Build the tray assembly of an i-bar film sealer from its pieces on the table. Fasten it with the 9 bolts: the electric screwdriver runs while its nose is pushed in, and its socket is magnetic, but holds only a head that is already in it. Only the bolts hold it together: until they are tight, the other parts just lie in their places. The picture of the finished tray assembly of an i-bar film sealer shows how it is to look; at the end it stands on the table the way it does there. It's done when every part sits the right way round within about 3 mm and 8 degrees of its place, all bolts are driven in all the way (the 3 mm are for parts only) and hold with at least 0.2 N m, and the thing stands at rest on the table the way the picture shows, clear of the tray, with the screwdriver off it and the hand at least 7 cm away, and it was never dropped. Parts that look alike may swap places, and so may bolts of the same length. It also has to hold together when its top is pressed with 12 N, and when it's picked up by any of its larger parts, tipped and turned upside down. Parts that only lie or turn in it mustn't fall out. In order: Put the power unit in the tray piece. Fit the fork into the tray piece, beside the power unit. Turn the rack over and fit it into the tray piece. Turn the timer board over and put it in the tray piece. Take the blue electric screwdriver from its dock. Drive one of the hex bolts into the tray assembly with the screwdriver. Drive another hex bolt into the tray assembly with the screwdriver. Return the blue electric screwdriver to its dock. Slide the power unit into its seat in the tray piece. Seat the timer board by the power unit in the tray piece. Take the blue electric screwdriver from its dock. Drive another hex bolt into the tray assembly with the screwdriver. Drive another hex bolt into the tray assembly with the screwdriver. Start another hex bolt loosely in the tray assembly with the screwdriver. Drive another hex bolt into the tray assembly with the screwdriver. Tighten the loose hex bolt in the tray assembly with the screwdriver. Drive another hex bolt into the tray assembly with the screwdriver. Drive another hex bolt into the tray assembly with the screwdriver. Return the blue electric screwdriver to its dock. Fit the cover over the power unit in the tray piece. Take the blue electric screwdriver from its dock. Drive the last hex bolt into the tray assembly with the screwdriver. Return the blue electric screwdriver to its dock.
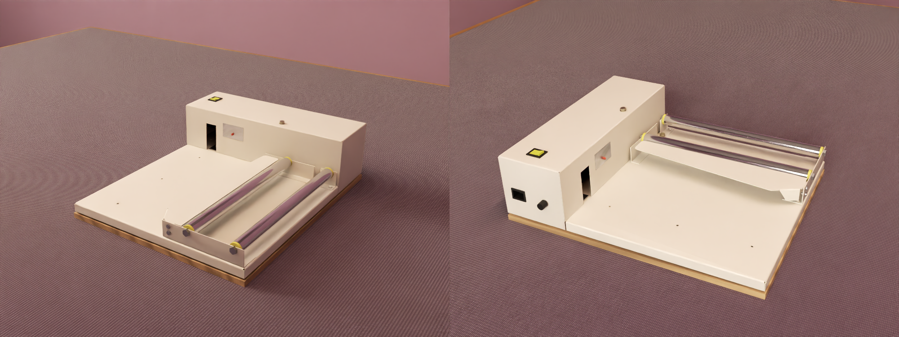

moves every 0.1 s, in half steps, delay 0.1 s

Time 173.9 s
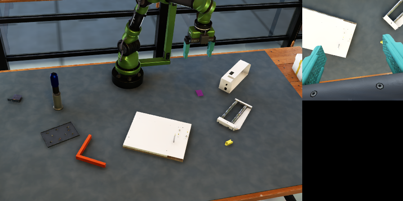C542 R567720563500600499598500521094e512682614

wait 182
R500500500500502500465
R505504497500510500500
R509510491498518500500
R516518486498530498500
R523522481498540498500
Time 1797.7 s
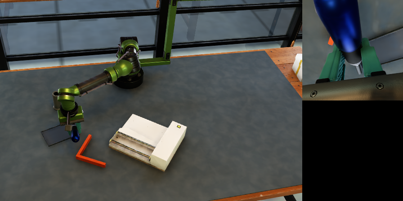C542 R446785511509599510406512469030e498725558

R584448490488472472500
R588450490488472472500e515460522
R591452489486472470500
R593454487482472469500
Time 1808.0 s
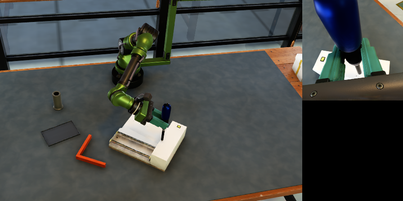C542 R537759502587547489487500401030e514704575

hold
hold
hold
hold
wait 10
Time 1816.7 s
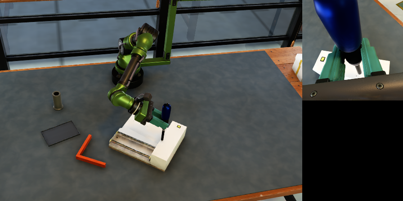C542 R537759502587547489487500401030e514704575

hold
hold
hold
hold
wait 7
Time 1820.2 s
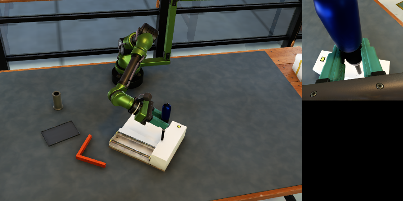C542 R537759502587547489487500401030e514704575

hold
hold
hold
hold
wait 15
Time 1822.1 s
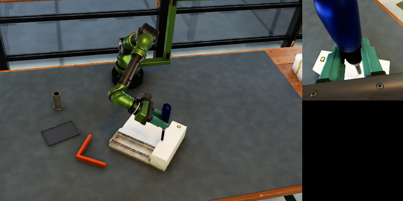C542 R537759502587547489487500401030e514704575

hold
hold
hold
hold
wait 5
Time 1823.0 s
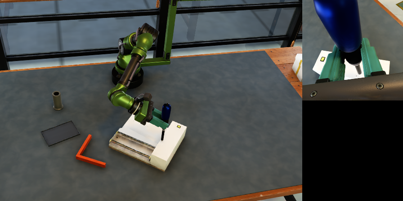C542 R537759502587547489487500401030e514704575

hold
hold
hold
hold
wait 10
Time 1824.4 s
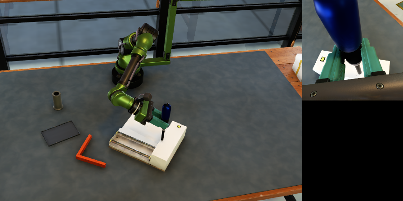C542 R537759502587547489487500401030e514704575

R499502504
R501506508
R503510510
R503510510
R501510510
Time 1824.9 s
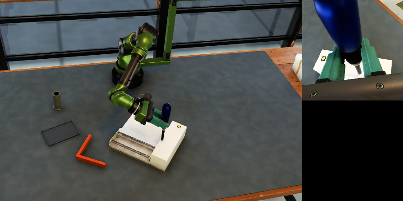C542 R537761503587547488487500401030e515704576

R501510506
R502508502
hold
R500502500
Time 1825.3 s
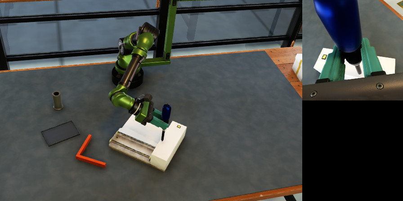C542 R538763504587547489487500401030e515704576

hold
R498502500
hold
hold
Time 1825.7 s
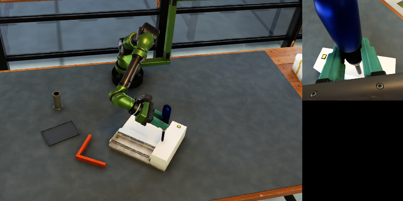C542 R537764504587547489487500401030e515704575

hold
R500500502
hold
hold
hold
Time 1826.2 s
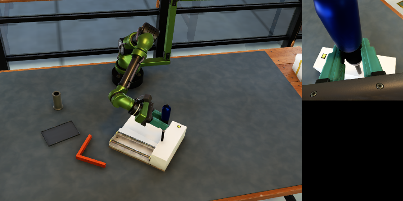C542 R537764505587547488487500401030e515704576

R498500500
hold
R498500498
hold
R500500500
hold
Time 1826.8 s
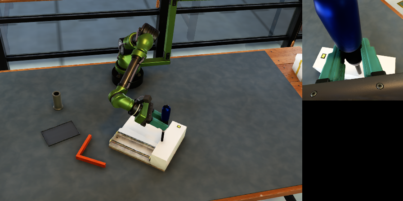C542 R537765504587547489487500401030e515704575

hold
R500500500
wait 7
R498498502
R496500501
hold
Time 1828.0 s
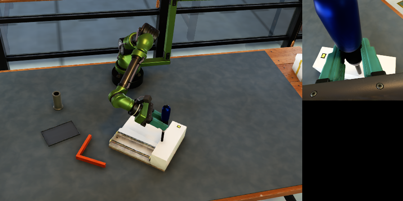C542 R537765505588547488487500401030e515704575

hold
hold
R500500502
hold
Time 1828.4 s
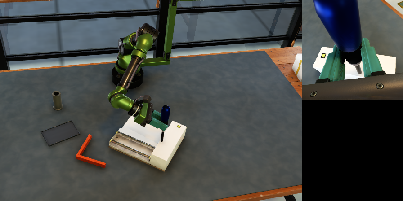C542 R537765505588547488487500401030e515704575

R496500501
hold
R496500497
R500502498
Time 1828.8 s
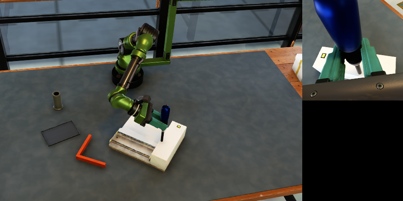C542 R537765505588546489487500401030e514704575

R502502502
hold
R497502504
R496502501
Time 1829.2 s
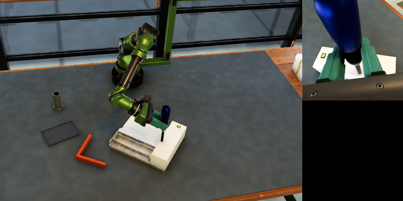C542 R537765505588546488487499401030e515704575

R496502497
R501502496
R502502500
R501502504
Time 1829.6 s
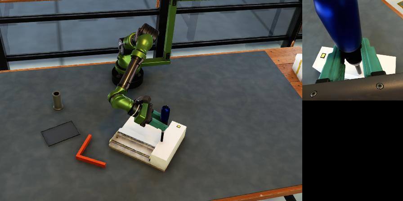C542 R537765505588547489487500401030e514704575

R497502504
hold
R496502497
R500502498
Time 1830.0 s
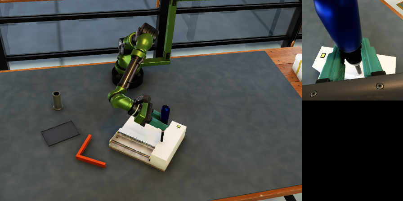C542 R537765505588546488487500401030e514704575

R502502500
R504502503
R499502504
hold
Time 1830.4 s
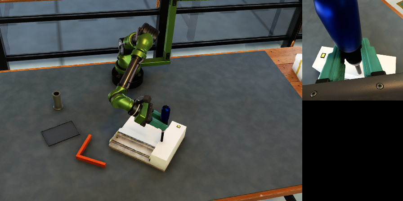C542 R537765505588547488487499401030e515704575

hold
R500502500
R498504500
hold
hold
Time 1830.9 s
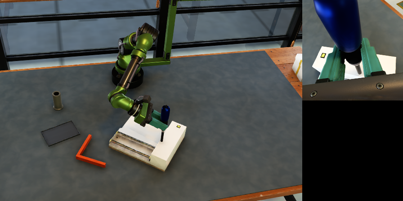C542 R537765505588546488487499401030e514704575

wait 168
R500504502
R500506502
R498508502
hold
R498508502
hold
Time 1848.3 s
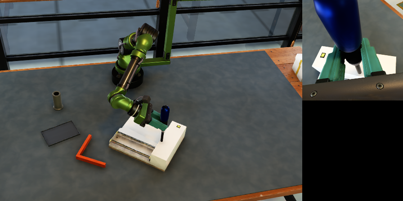C542 R537766505588546488487499401030e514704575

hold
hold
R500506500
hold
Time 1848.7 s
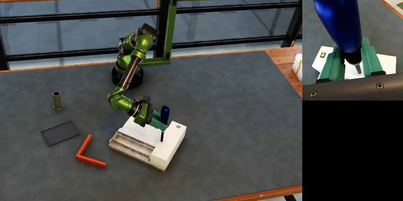C542 R537766505588546488487499401030e514704575

hold
R498508502
hold
hold
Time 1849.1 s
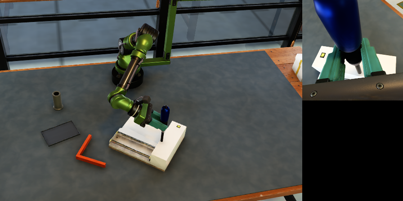C542 R537766505588546488487499401030e514705575

hold
hold
hold
hold
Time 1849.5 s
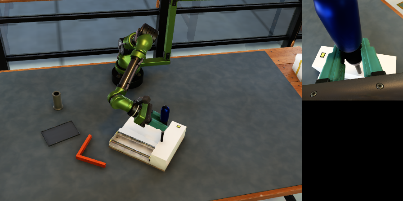C542 R537766505588546488487499401030e514705575

hold
hold
hold
hold
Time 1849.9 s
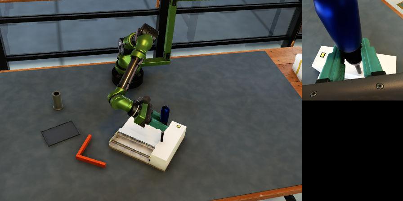C542 R537766505588546488487499401030e514705575

hold
hold
R500504502
R500502502
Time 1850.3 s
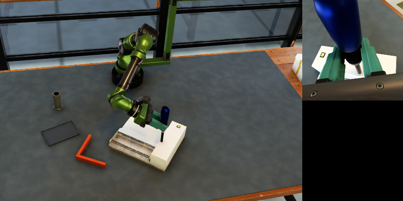C542 R537766505588546488487499401030e514705575

R500500500
R500498500
hold
hold
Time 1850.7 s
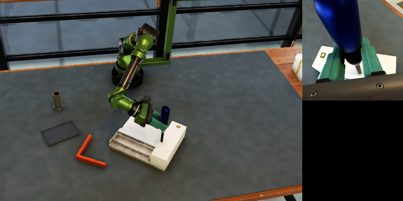C542 R537766505588547488487500401030e514704575

hold
hold
hold
hold
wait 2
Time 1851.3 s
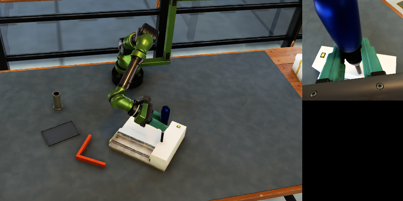C542 R537766505588547488487500401030e514704575

hold
hold
hold
hold
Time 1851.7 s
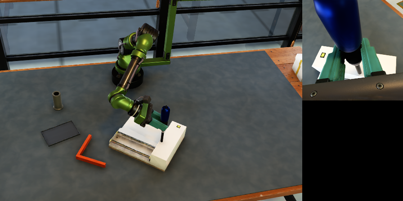C542 R537766505588547488487500401030e514704575

hold
hold
hold
hold
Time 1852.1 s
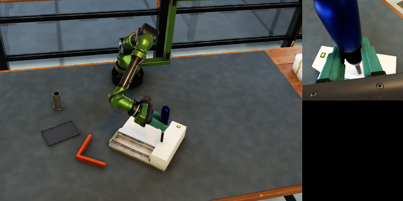C542 R537766505588547488487500401030e514704575

hold
hold
hold
hold
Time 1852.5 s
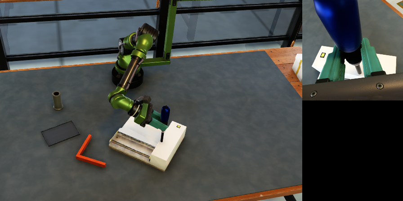C542 R537766505588547488487500401030e514704575

hold
hold
hold
hold
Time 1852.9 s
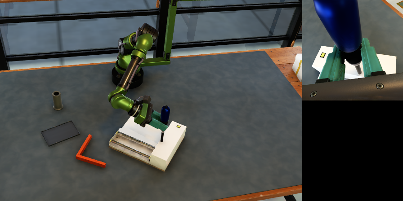C542 R537766505588547488487500401029e514704575

hold
hold
hold
hold
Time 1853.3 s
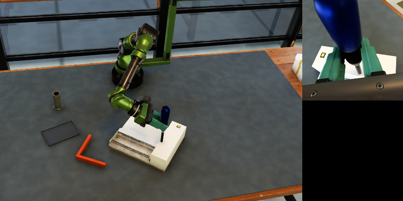C542 R537766505588547488487500401029e514704575

hold
hold
hold
hold
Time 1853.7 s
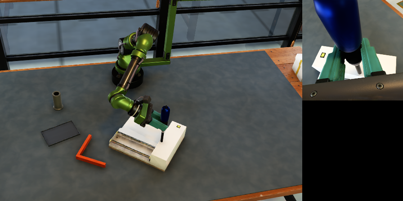C542 R537766505588547488487500401030e514704575

hold
hold
hold
hold
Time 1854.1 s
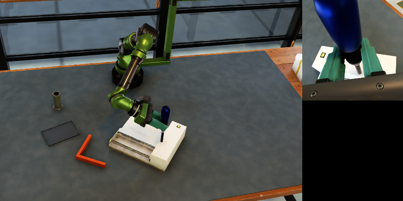C542 R537766505588547488487500401029e514704575

hold
hold
hold
hold
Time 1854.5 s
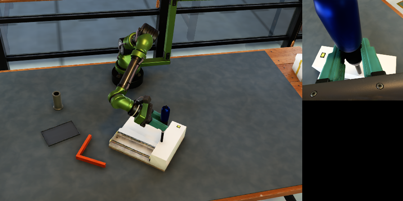C542 R537766505588547488487500401029e514704575

hold
hold
hold
hold
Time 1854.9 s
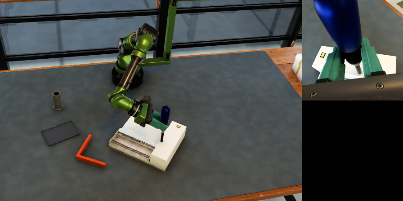C542 R537766505588547488487500401029e514704575

hold
hold
hold
hold
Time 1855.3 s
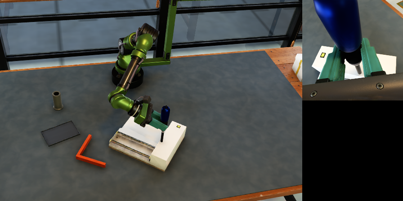C542 R537766505588547488487500401029e514704575

hold
hold
hold
hold
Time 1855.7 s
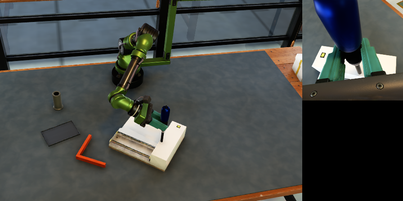C542 R537766505588547488487500401029e514704575

hold
hold
hold
hold
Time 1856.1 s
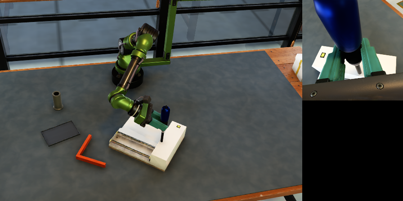C542 R537766505588547488487500401029e514704575

hold
hold
hold
hold
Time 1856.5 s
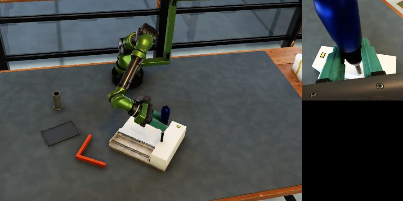C542 R537766505588547488487500401029e514704575

hold
hold
hold
hold
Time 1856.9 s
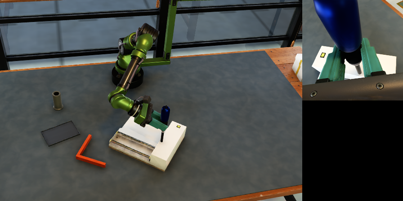C542 R537766505588547488487500401029e514704575

hold
hold
hold
hold
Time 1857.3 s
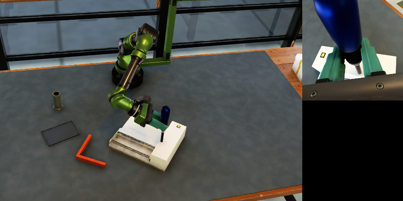C542 R537766505588547488487500401029e514704575

hold
hold
hold
hold
